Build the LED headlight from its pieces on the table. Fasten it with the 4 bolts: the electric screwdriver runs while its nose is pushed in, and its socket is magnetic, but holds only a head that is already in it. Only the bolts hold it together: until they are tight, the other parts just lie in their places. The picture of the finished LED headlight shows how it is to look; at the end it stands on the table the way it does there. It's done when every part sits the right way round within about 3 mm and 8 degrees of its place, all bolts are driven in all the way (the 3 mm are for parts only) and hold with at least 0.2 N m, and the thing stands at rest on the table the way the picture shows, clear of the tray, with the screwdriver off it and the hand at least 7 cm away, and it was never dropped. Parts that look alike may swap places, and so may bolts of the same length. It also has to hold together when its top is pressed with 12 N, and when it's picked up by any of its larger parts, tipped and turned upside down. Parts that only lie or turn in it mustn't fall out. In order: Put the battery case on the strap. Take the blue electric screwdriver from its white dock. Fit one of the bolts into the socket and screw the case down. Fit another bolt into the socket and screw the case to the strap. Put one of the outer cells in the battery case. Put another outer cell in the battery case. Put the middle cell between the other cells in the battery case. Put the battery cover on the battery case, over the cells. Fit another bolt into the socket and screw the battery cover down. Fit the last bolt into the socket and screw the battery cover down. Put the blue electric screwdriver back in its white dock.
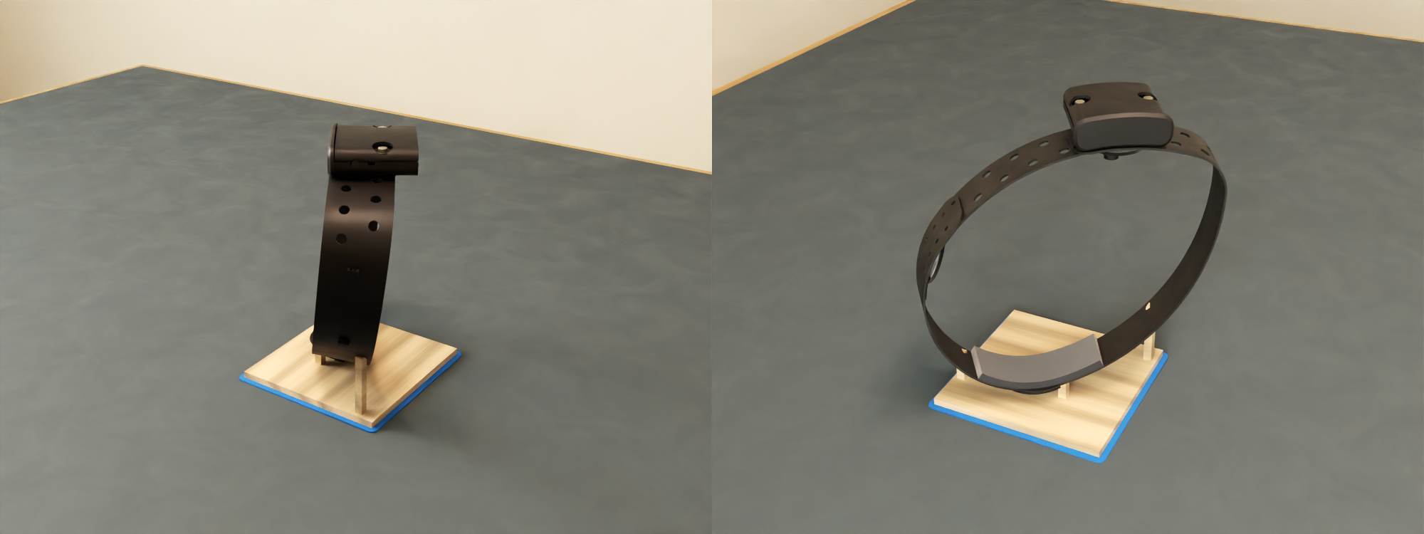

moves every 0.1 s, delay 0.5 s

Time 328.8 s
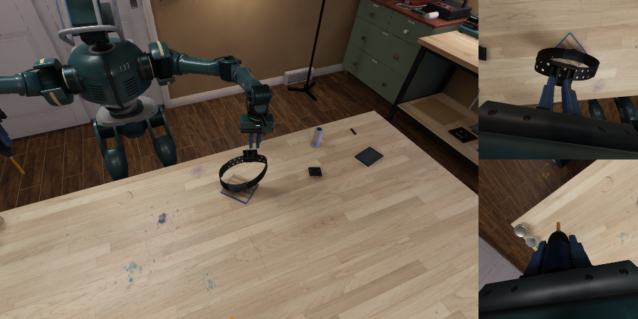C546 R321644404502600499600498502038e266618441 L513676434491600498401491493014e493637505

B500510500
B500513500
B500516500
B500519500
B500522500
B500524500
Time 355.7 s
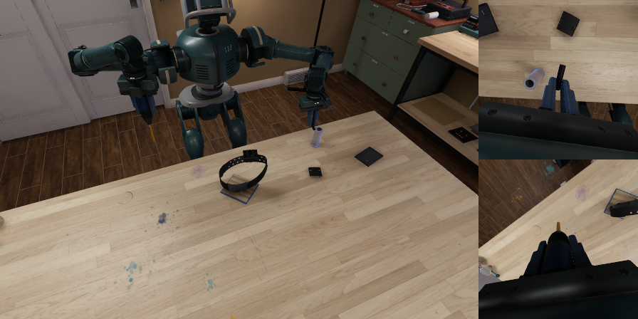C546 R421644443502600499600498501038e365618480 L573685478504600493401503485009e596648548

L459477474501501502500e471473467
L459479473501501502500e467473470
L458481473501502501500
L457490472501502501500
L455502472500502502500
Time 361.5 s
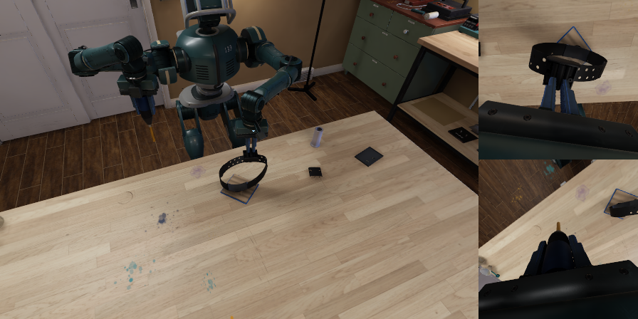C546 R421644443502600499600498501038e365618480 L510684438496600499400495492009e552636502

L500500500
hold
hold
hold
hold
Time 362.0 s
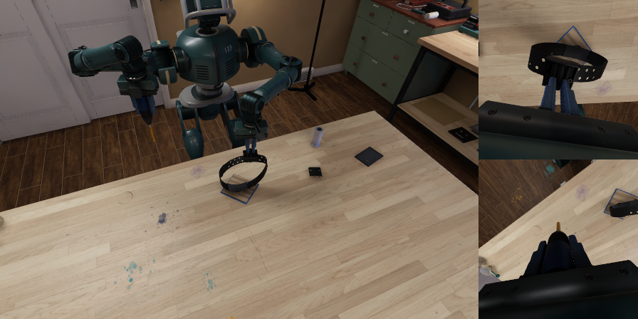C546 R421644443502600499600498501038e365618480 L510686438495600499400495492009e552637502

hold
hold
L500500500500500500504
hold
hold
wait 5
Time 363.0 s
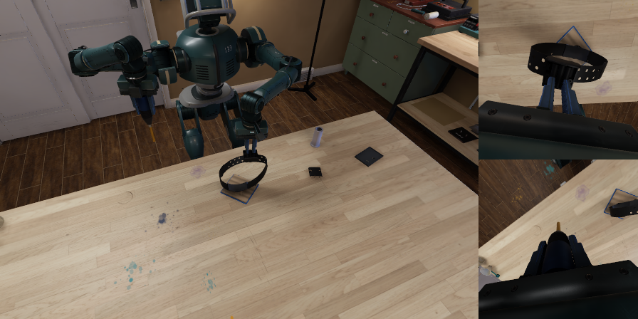C546 R421644443502600499600498501038e365618480 L510686438496600499400495492013e552636502

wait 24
L500498501
L500495501
L500490502501500501500
L500484504505500501500
L500479506508501501500
L499476507509501501500
L499479507508501501500
L500488505505500500500
hold
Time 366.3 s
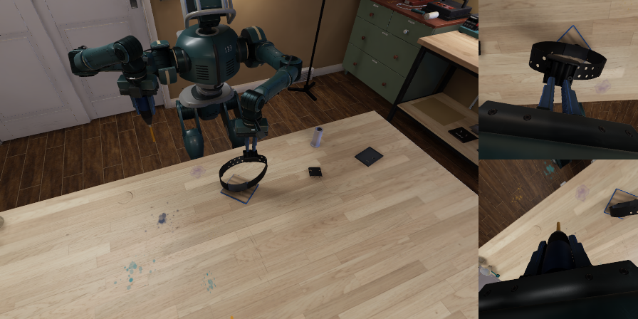C546 R421644443502600499600498501038e365618480 L510682439495600502400495492013e551635502

L500500500
hold
hold
hold
hold
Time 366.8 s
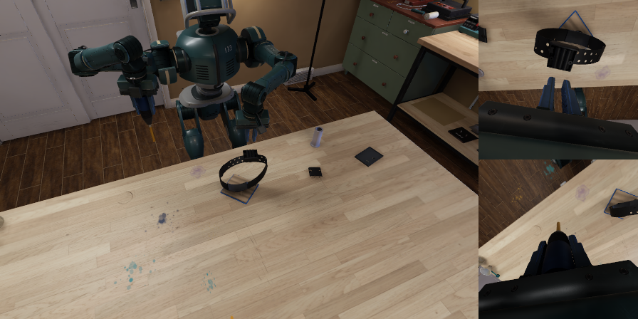C546 R421644443502600499600498501038e365618480 L510674441494599513400495492013e546631501

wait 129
L501499500500500500540
L509493501500500500540
L520486502499501500540
L533488504498502500540
L541497506498502500540
L542513507498501500535
L539527507498501500500
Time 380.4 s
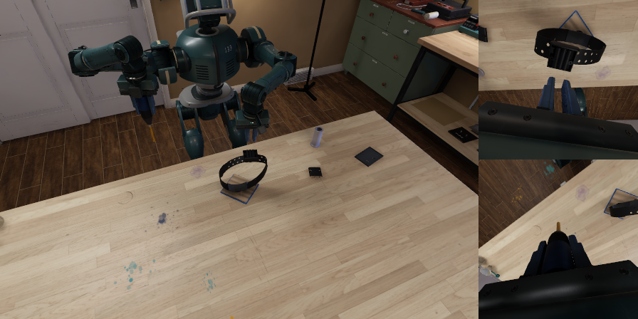C546 R421644443502600499600498501038e365618480 L511673441494599513400495492022e546631501

L537535506498502500500
L537535506498502500500
L537535506
L536534506498502500500
L535535507
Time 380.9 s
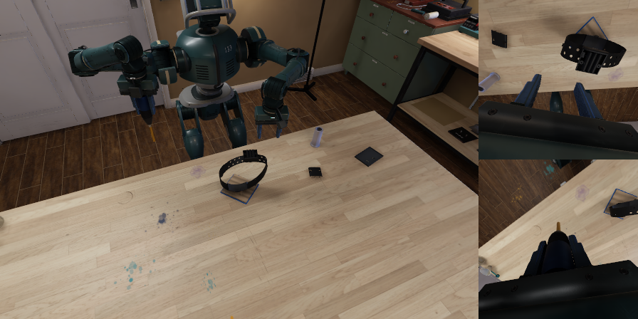C546 R421644443502600499600498501038e365618480 L530675444494599509400495495067e562632508

L536535507498502500500
L536535507498502500500
L535533506498501499500
L535533505498501499500
L537533504498502500500
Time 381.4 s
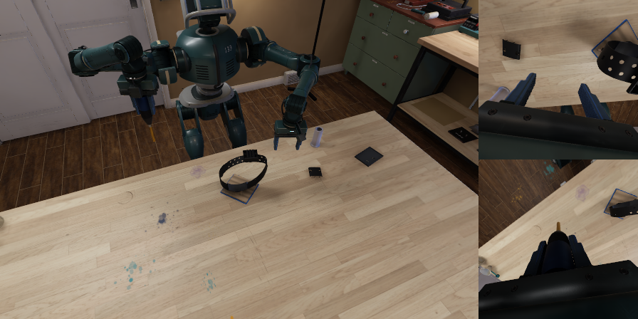C546 R421644443502600499600498501038e365618480 L550694447494600506400495498075e574642516

L537534505498502500500
L536534505497501500500
L532531504497501500500
L529526504498501500500
L517515502499501499500
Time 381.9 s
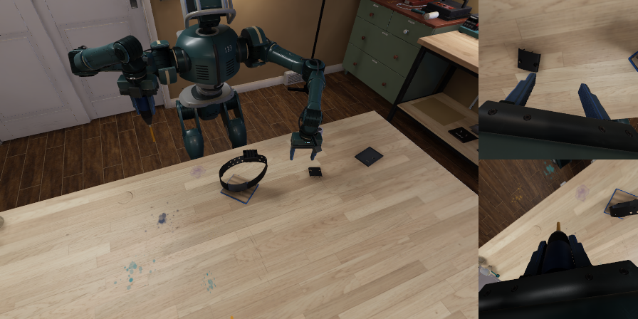C546 R421644443502600499600498501038e365618480 L569712450495600503400495502075e581650523

L506506501
hold
hold
hold
hold
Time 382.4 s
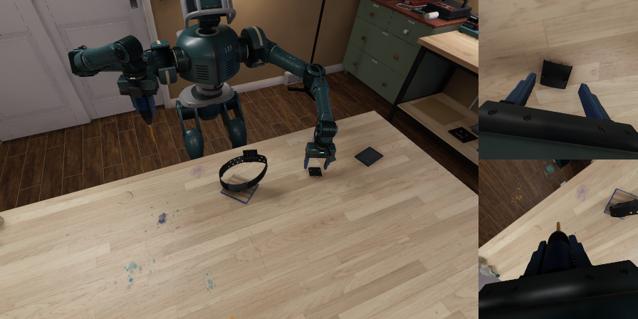C546 R421644443502600499600498501038e365618480 L584726453495600500400495504075e583657527

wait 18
L501503499
L501509498
L500513498
L499514500499500500500
L500510501
hold
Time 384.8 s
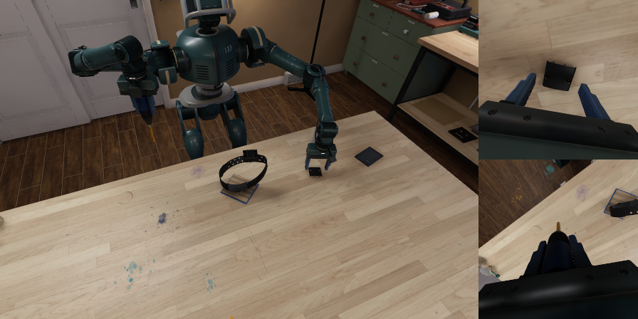C546 R421644443502600499600498501038e365618480 L584727452496600499400496504075e583657527

hold
L500500500
hold
L500500500500500501494
hold
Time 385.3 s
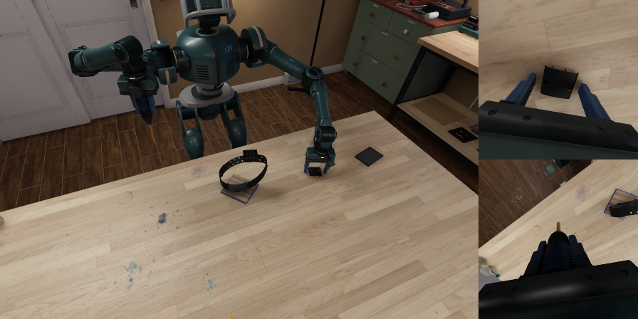C546 R421644443502600499600498501038e365618480 L584732452496600499400496504075e582660526

hold
L500500500500500500494
hold
L500500500500500499494
hold
L500500500500500500494
hold
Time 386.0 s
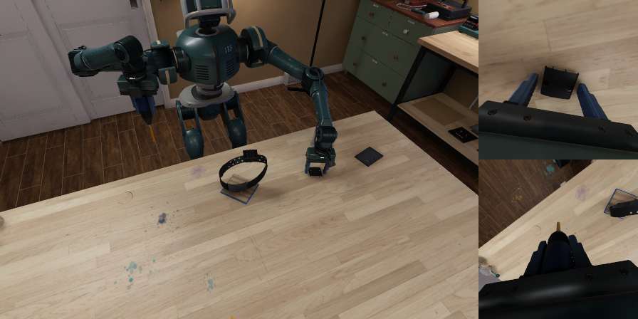C546 R421644443502600499600498501038e365618480 L584732452495600499400495504065e582660526

L500500500500500500494
hold
hold
hold
hold
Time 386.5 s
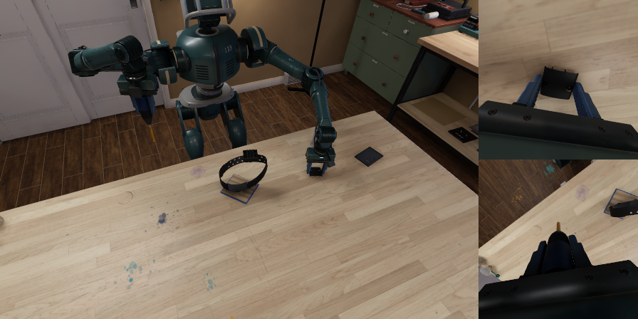C546 R421644443502600499600498501038e365618480 L584732452495600499400495504054e582660526

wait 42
L500497500
L500486500
L498476500
L492470500
L484470499e503482501
L474468496500499501500
L466467495500498501500
L461467496500498500500
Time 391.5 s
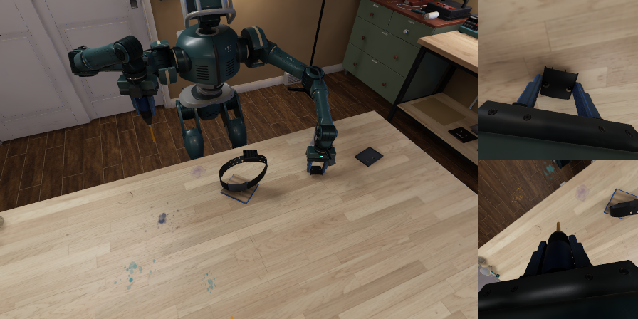C546 R421644443502600499600498501038e365618480 L584727452495600499400496504054e583657527

L460466496499498500500
L460466497
L461465497500498500500
L461465496500498500500
L461466495
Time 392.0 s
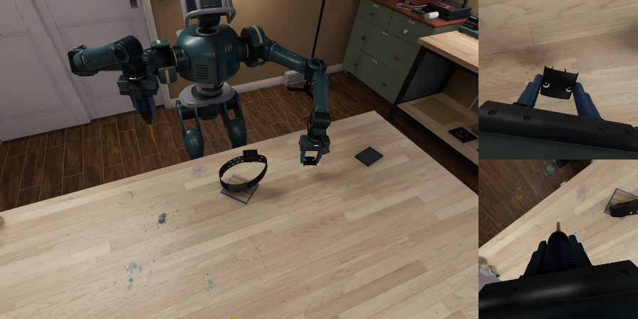C546 R421644443502600499600498501038e365617480 L570710450495600498400495502054e583649525

L461467495499499501500
L462467495499498501500
L462467495499498500500
L462467496500498500500
L461468496500498500500
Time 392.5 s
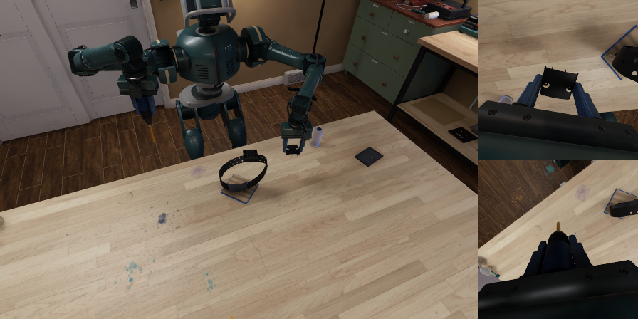C546 R421644443502600499600498501038e365617480 L549692448495600497400495499054e578641520

L460473495499498500500
L458488494
L459504494499498501500
L469516496
L481522499
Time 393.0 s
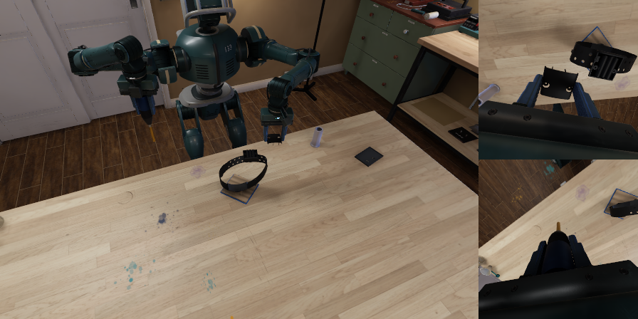C546 R421644443502600499600498501038e365617480 L528674445495600495400495495054e568632512

L491523500
L497521500
L499512499
hold
hold
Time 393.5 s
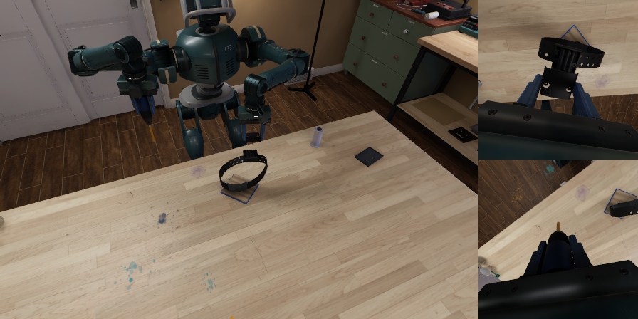C546 R421644443502600499600498501038e365617480 L511676443495600494400494493054e558632506

hold
hold
hold
hold
hold
hold
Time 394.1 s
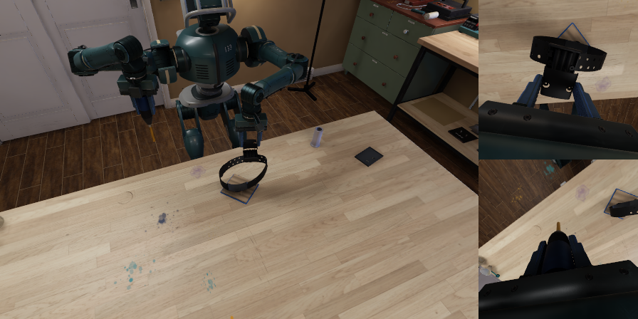C546 R421644443502600499600498501038e365617480 L510682443495600494400494493054e558635505

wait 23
L501499495
L501499488
L501500485
L501501486
L501503491
L500505496
L500505499
L500504499
L501502499
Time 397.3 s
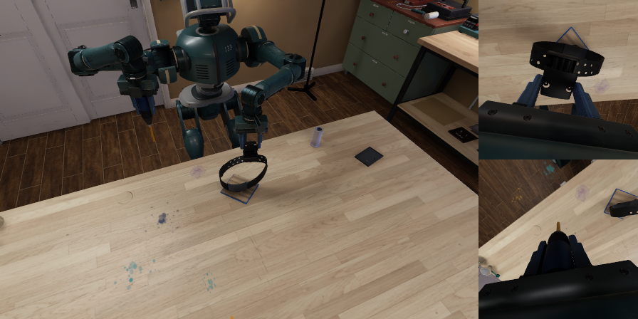C546 R421644443502600499600498501038e365617480 L510682438495600494400494493054e554635503

L501501498
hold
hold
hold
L500500500
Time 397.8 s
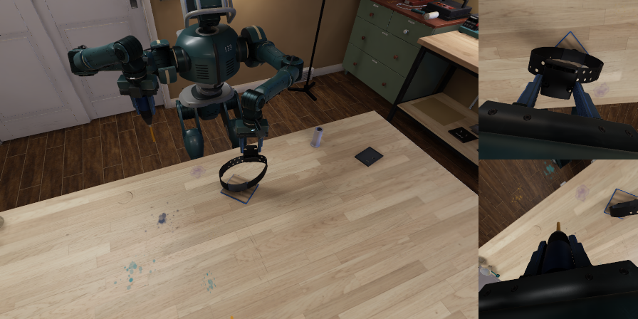C546 R421644443502600499600498501038e365617480 L510684436495600494400494493054e553636503

hold
hold
L500501500
hold
hold
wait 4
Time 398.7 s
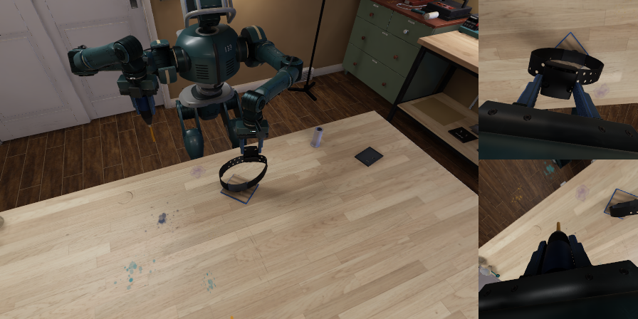C546 R421644443502600499600498501038e365617480 L510684436495600494400494493054e553636503

hold
L500500499
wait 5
L500502499
L500503499
L500503499
L500503499
L501503499
L501503499
hold
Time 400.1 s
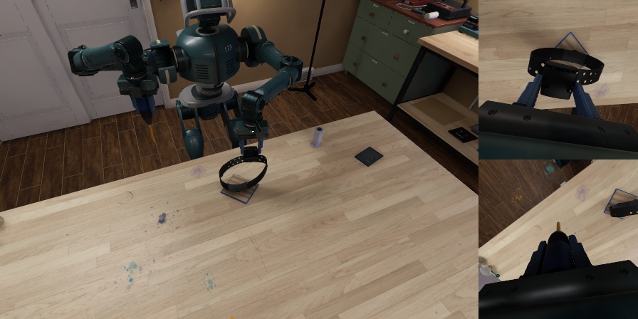C546 R421644443502600499600498501038e365617480 L510685436495600494400494493054e552637502

hold
hold
hold
hold
hold
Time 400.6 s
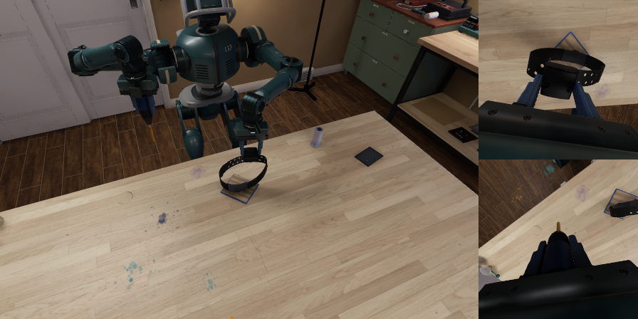C546 R421644443502600499600498501038e365617480 L510686436495600494400494493054e552637502

hold
hold
L500500499500500499515
L500500499500500499510
hold
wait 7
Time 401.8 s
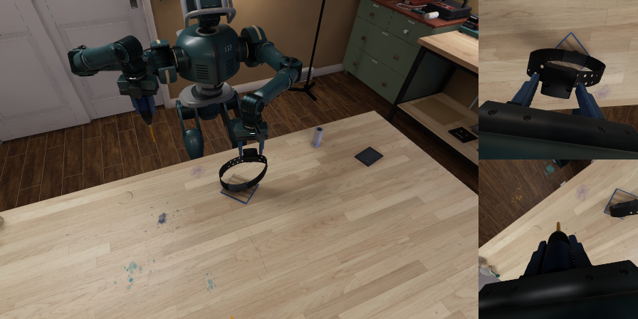C546 R421644443502600499600498501038e365617480 L510686435495600494400495493064e552637502

L500498500
L500495500
L500492500
L500491500
L500494500
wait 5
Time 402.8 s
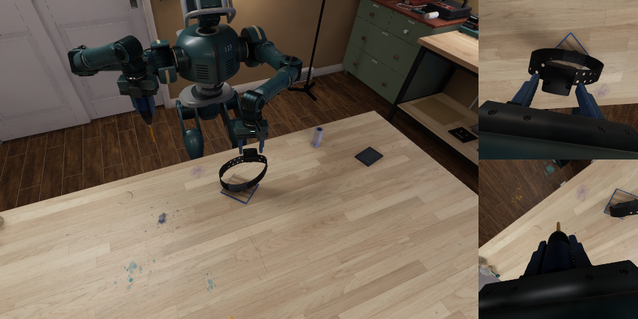C546 R421644443502600499600498501038e365617480 L510683435495600494400495493064e552635502

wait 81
L500498500
L500488500
L500478500
L500482501
hold
L500500500
hold
hold
B500501500
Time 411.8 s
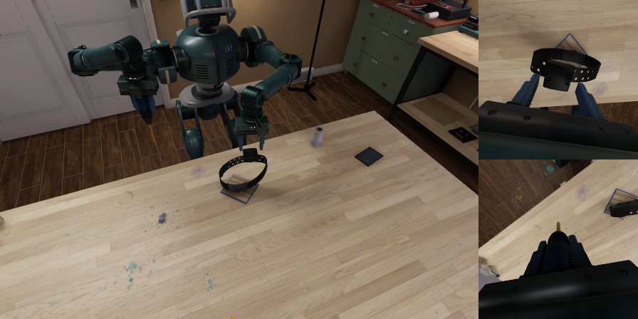C546 R421644443502600499600498501038e365617480 L510677435495600494400495493064e551632502

B500505500
B500510500
B500516501
B500521501
B500526501
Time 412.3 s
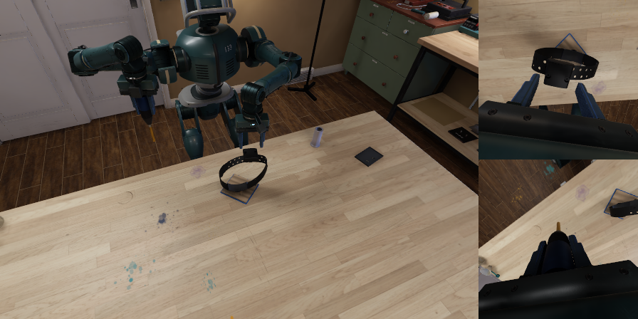C546 R421644443502600499600498501038e365617480 L510677435495600494400495493064e551632502

B499529500
B499532501
B499535501
B500537501
B500537501
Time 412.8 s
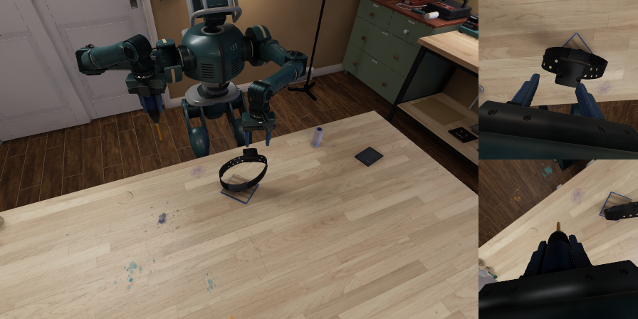C546 R429644446502600499600498501038e374617483 L519677438496600494400495493064e559632506

B500537501
B500537501
B499535501
B499532501
B500529501
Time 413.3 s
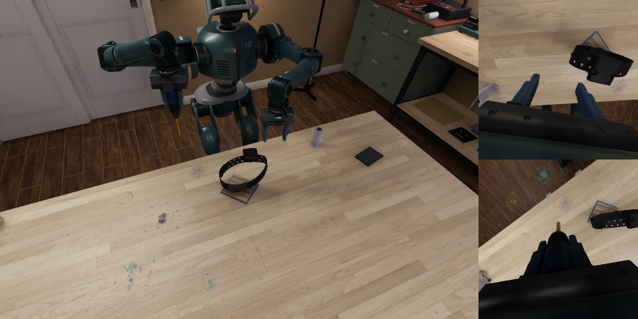C546 R447644453502600499600498502038e391617490 L537677446495600494400495492064e576632513

B500525500
B500521500
B500516500
B500511501
hold
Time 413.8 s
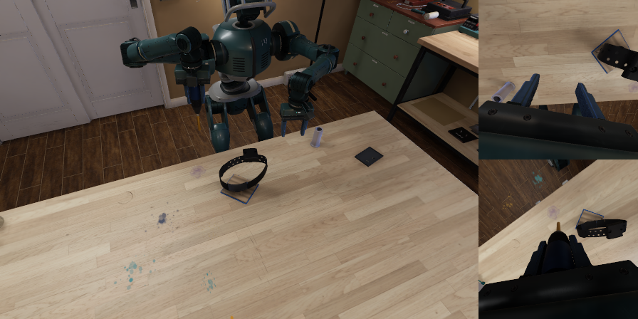C546 R464644459502600499600498502038e408617496 L554677453495600494400495492064e593632520

hold
hold
hold
hold
hold
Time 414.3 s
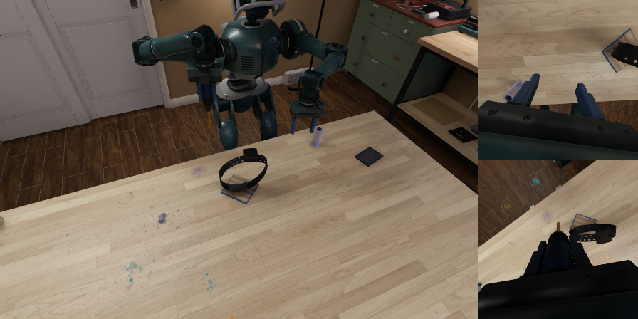C546 R471644462502600499600498502038e415617499 L561677456495600494400495492064e600632523

hold
hold
hold
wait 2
R500501500 L500502500
R500507500e500508500 L500508500e500508500
